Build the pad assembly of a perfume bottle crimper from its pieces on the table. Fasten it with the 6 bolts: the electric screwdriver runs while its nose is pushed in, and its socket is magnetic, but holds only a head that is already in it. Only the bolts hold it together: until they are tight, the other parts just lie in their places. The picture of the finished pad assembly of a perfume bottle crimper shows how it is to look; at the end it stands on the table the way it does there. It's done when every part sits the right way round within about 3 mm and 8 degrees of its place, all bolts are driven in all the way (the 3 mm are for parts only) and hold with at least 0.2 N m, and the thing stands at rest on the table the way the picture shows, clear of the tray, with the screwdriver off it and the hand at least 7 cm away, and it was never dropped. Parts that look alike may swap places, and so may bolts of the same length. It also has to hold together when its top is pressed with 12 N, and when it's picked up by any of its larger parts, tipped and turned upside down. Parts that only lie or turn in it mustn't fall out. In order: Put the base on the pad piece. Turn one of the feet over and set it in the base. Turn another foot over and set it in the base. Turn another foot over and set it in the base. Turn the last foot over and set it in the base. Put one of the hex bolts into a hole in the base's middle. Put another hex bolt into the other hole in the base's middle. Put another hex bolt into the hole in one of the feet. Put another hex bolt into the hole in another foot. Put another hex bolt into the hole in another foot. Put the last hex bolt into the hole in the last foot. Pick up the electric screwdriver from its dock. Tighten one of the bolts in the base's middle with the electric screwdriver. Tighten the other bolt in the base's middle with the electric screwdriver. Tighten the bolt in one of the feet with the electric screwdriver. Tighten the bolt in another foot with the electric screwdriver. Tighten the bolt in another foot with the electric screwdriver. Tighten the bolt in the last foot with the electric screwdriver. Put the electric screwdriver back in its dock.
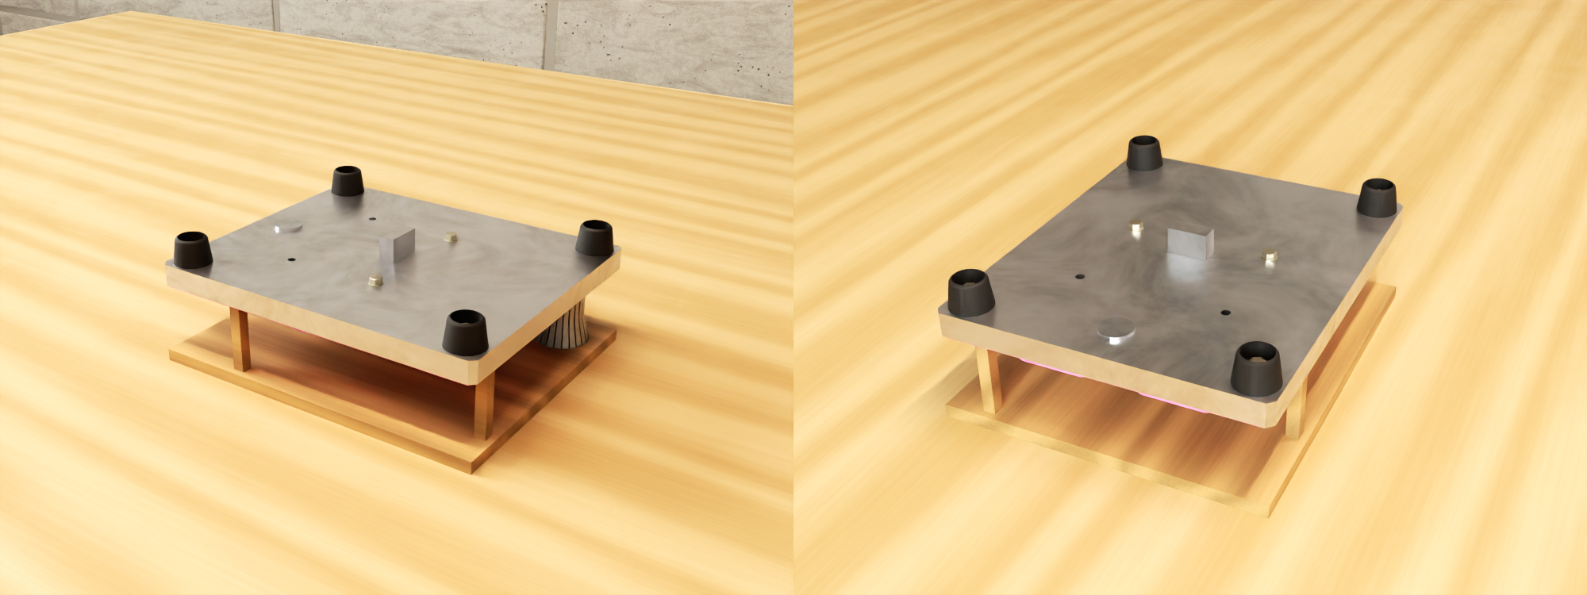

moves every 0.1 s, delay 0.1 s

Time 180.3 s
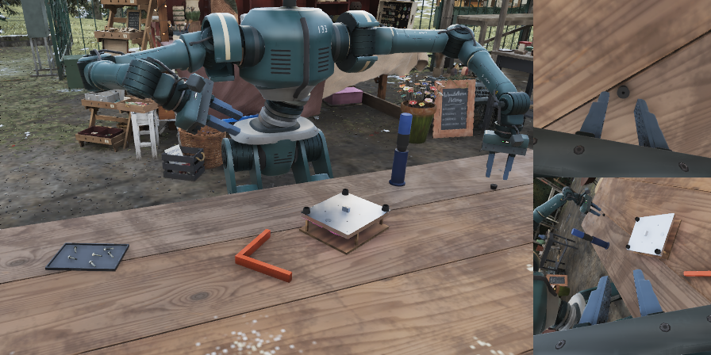C524 R483573473581551529491560421030e395554518 L665635540500600501409499542034e646545604

L500504500500500500503
L500500500500500500494
hold
hold
hold
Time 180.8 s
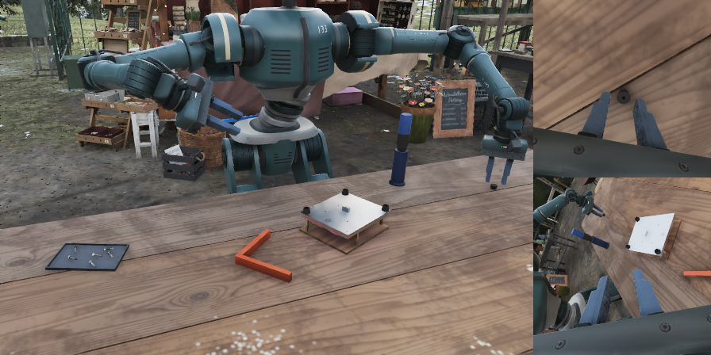C524 R483573473581551529491560421030e395554518 L665637540500600501409499541031e646545603

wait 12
R501500500
R508499502501500498500 L500503499
R517498506502500496503 L499507499
R529498511503500493500 L499509499
R539498515504500490500 L499508500499500500480
R544497517504500488496
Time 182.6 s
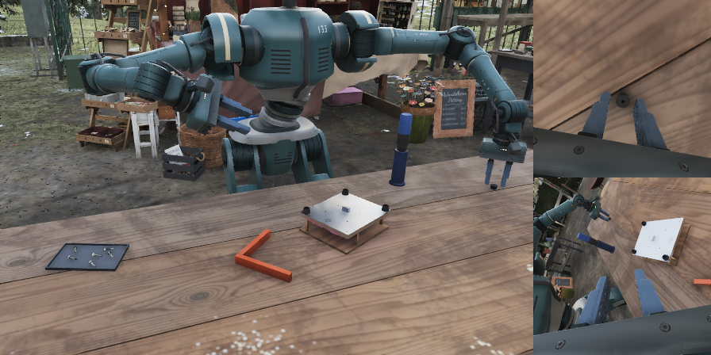C524 R491572476584545531495563422033e396556516 L665639540500600501409499542031e646546602

R547497519504500487495
R547498519505500487500
R547498519505500488500
R546497518505500488500
R545496517505501488500
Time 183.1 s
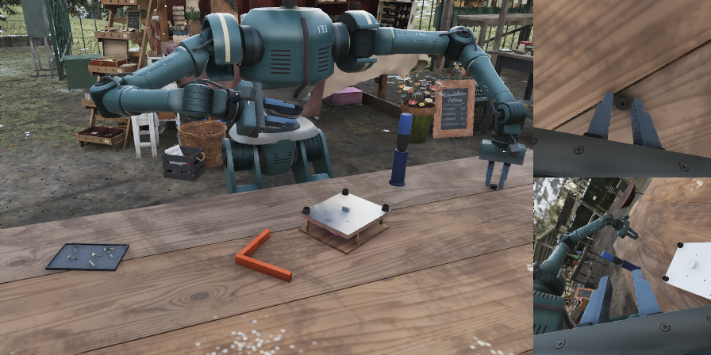C524 R516571486591523534510568428028e405569510 L665640540500600500409500542020e646546602

R539497514504501489500 L500492499
R533497511503500491503 L499480499
R525498508502500494500 L493467498500500502494
R516498505501500496496 L485459496499500505500
R508499503 L472462491497500510500
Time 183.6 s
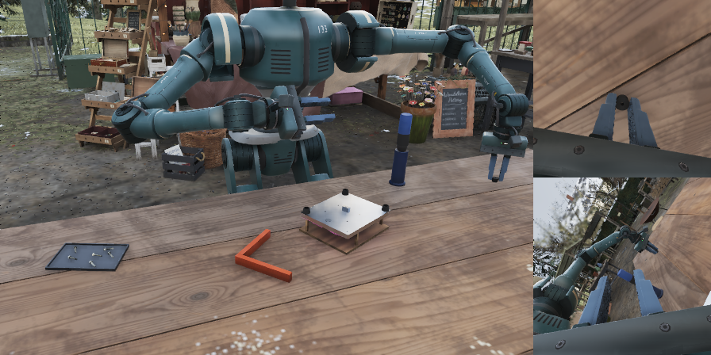C524 R536569493594503535522570433031e417582505 L664632539499600500409499541017e646545606

L460469486495500514500
L453476483494500516500
R500500500 L450479482494500517500
L449480481493500518500
L450479479493500519500
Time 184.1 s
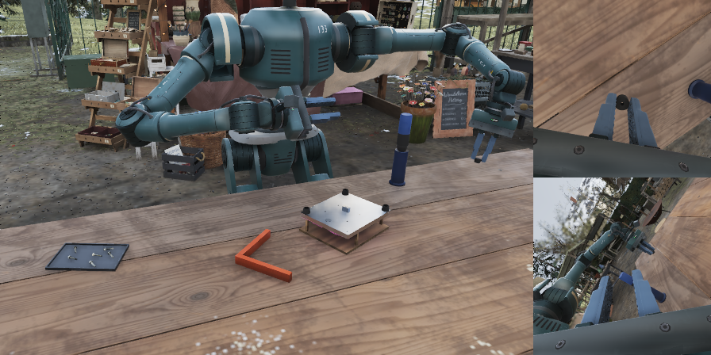C524 R538569493594502535524570433027e419583505 L642615532475596491411481542017e645544610

L451479479493500518500e501496493
L451479479493500518500
L451478480493500518500
L451478481493500518500
L452478483493500518500
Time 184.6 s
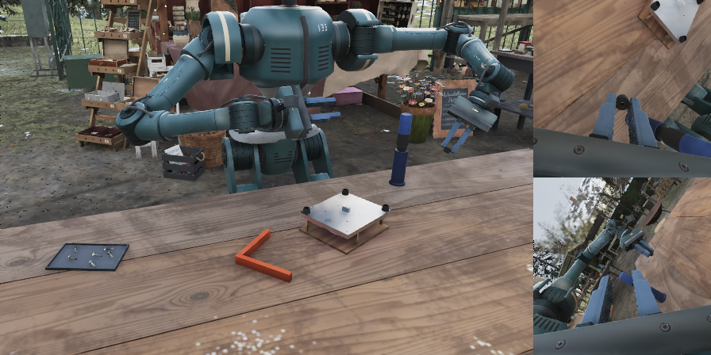C524 R538569493594502535524570433027e419583505 L615603521445581480422458546017e646543606

L452476484493500518500
L451476483493500518500e501498487
Re500503501 L452477482493500517500
L452478481493500517500e501501481
L451476481493500518500
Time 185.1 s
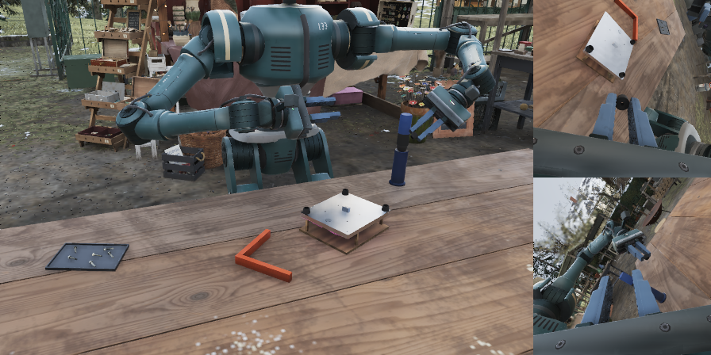C524 R538569493594502535523570433027e419583505 L589591512422556472439441553017e646543600

L452475481493500518500
L454477482493500518500
L454476482493500517500e497512473
Re499504498 L454476483493499517500
L460479485494499515500e495518473
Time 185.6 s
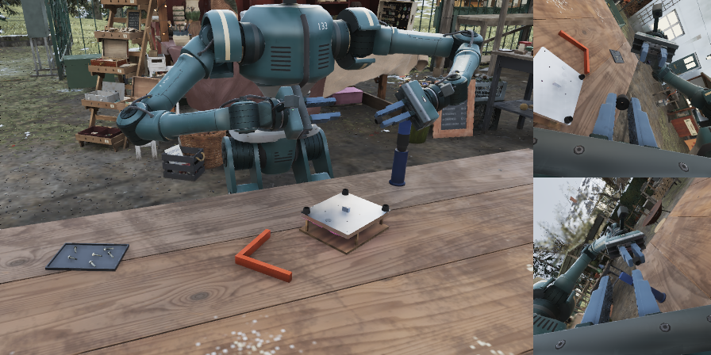C524 R538569493594502535523570433027e419582506 L562577502408523467461431561017e645547587

Re499502499 L467482487495500513500
R500498500500500499500 L475485490496500510500
L483493494498499507500
L491498496
L497499499499500501500
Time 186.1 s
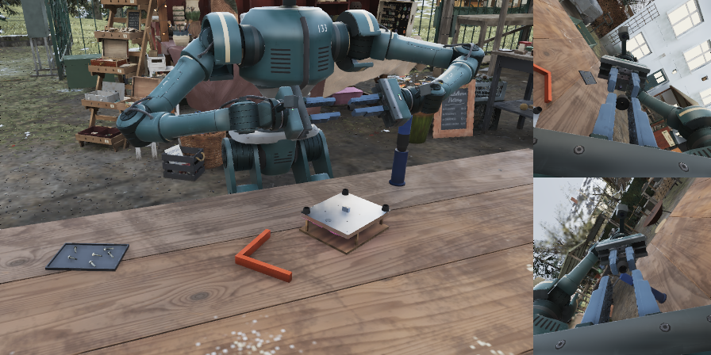C524 R538569493594501535524570433027e419584505 L546569496406501466475429566017e642556575

L499499500
hold
L500500500
hold
hold
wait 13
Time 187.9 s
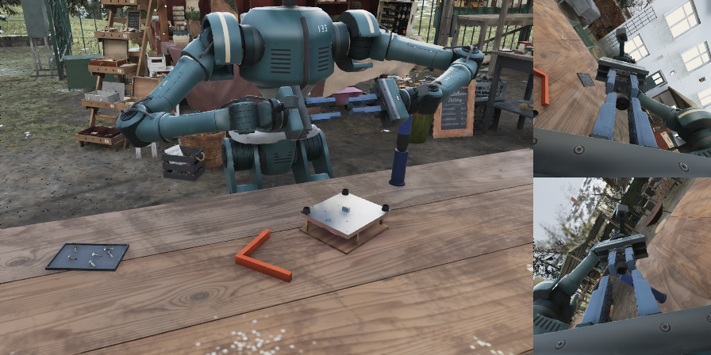C524 R538569493594501535524570433027e419584505 L545568496406500466476430567017e642556574

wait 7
R503500501
R509500503
R513499505
R512499505
R510499505
R509500504
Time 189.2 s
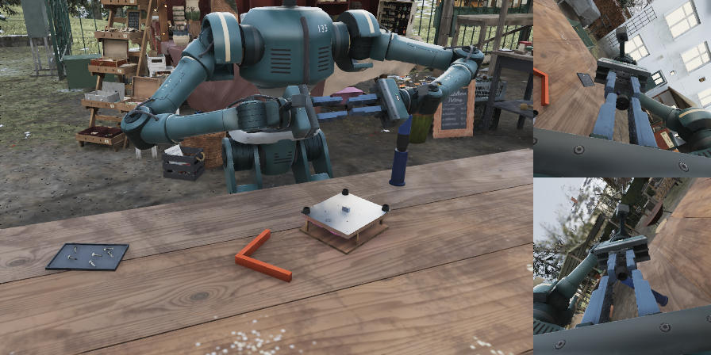C524 R542568495594501535524570433027e423585503 L545568496406500466476430567017e642556574

R506500502
R503500500
hold
hold
R500500500500500500483
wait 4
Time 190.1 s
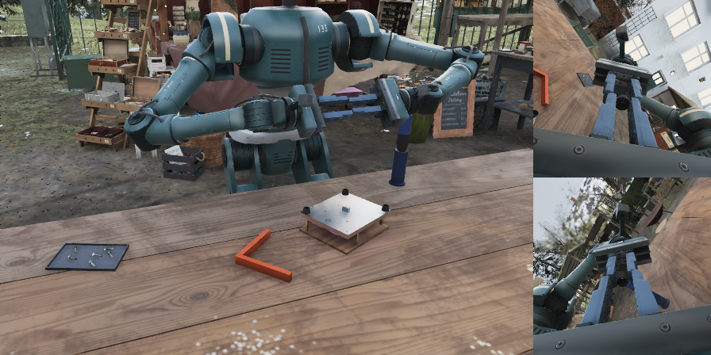C524 R545568496594501535524570433027e425585502 L545568496406500466476430567017e642556574

hold
hold
hold
hold
R500500500500500500494
R500500500500500500504
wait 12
L500500500500500500515
L500500500500500500513
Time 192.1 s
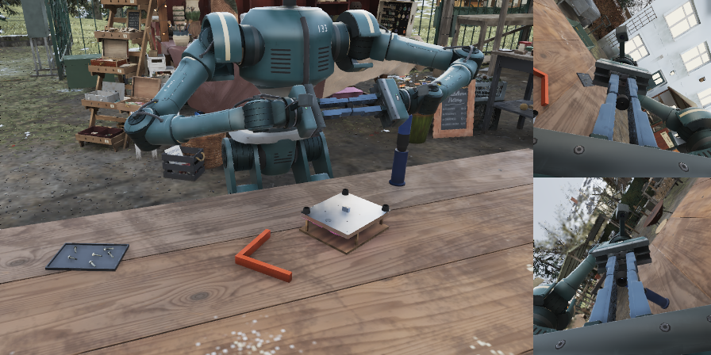C524 R545568496594501535524570433015e425585502 L545568496406500466476430567017e642556574

hold
hold
R498501499500500501500 L503500501
R492503496499500503500 L512501504500500499500
R490507492498500505500 L523503507501500497500
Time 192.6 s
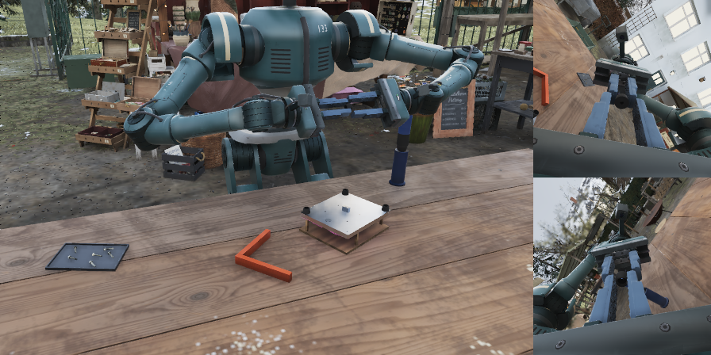C524 R544569496594502535523570433015e424585502 L546568496406500466476430567030e642556575

R495512489496500509500 L532509508504500492500
R501517486495500514500 L537514507506500487496
R503520485494500517500 L537516506506500484500
R502522485494500517500 L536517506506500483495
R502521486494500517500 L536517506507501482500
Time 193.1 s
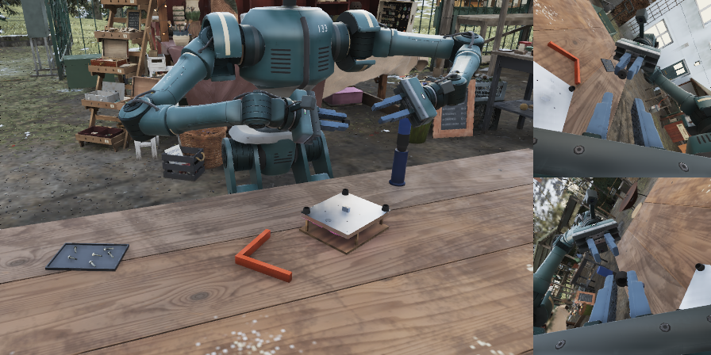C524 R543577489590526534508568427015e424577498 L564575500409522466461431561024e645548585

R502521486493501517500 L538516505507501482500
R501521486493501517500 L538516505507500483500
R500521485493500517500 L538517506507500483496
R501520485494500516500 L537517507507500482500
R501520485494500517500 L538517506507500482500
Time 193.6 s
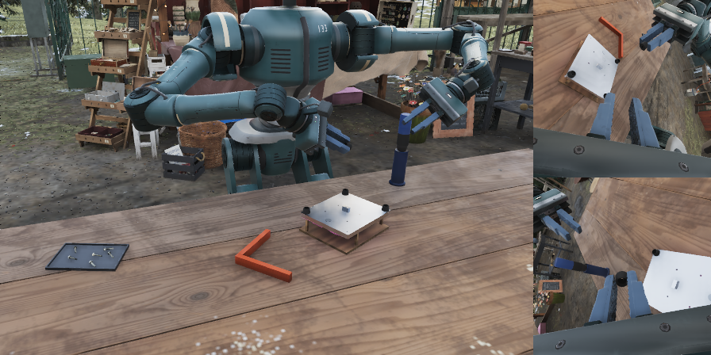C524 R544589481577557528487558419015e430569491 L585584503421554471440440553020e646541591

R501520485493500517500 L538516506506500483500
R501520485493500517500 L536515506506500484496e499491501
R500520485493500517500e521487490 L531512506505500486500
R499520485493500517500 L525508504504500488500
R500519485494500516500 L517506504503500492500
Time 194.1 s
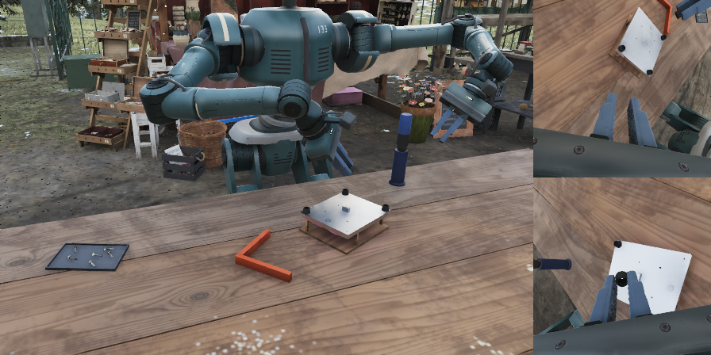C524 R544601472553583519470539413015e443561484 L605592506442579478423456547016e646536592

R500520485494500516500 L511505503503500495500
R500519484493500517500 L506502501
R499519484493500517500
R499518485493500517500
R499518484493500517500 L499500500
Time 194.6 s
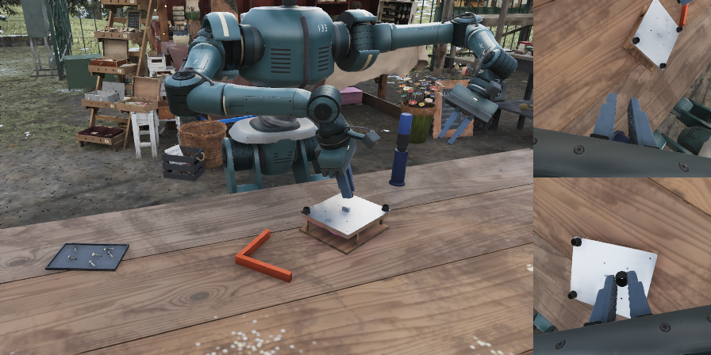C524 R543611464527596510462520410015e455558481 L608593507446582480421459546016e646535592

R499518485494500516500
R499518487494500514500
R499518490495500511500
R499518493496500508500
R499516497498500504500
